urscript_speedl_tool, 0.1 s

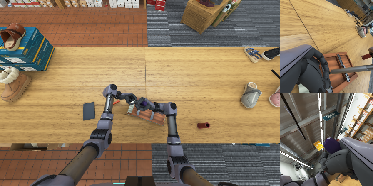R -34 591 127, -83 -18 -52, -39 -48 79, 0, tips 35 64 102, 21 39 66, 5 38 66, -11 34 62, -26 31 59. L -39 789 214, 62 37 -69, -54 -44 -72, 0, tips 16 -40 108, 21 -50 109, 5 -44 66, -12 -42 58, -27 -39 53. Base. Head 0 69. Camera 1645, 0 93 36, 100 0 0

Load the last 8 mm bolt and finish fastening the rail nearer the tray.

speedl(in_tool([0.000, 0.000, 0.000, 0.00, 0.00, 0.00]), a=5) # right
rq_move(255) # right
set_thumb([0.000, 0.000, 0.000]) # right
set_index([0.000, 0.000, 0.000]) # right
set_middle([0.000, 0.000, 0.000]) # right
set_ring([0.000, 0.000, 0.000]) # right
set_little([0.000, 0.000, 0.000]) # right
speedl(in_tool([-0.001, -0.006, -0.003, 0.58, 0.28, -0.03]), a=5) # left
rq_move(255) # left
set_thumb([0.000, 0.000, 0.000]) # left
set_index([0.000, 0.000, 0.000]) # left
set_middle([0.000, 0.000, 0.000]) # left
set_ring([0.000, 0.000, 0.000]) # left
set_little([0.000, 0.000, 0.000]) # left
set_base([0.000, 0.000, 0.00])
set_head([0.00, 0.00])
